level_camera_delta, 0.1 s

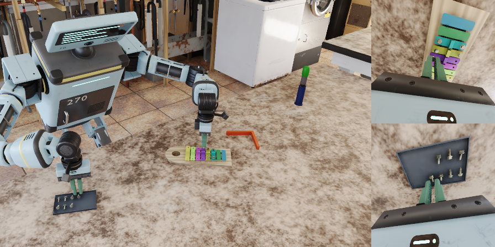R -374 886 949, 0 100 0, -96 0 -27, 10. L 104 863 1238, 0 100 0, -6 0 -100, 7. Base. Camera 915, 1 53 85, 100 -3 0

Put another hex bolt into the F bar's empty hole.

R500501500500501500501 L499503500500500500493 B500500500
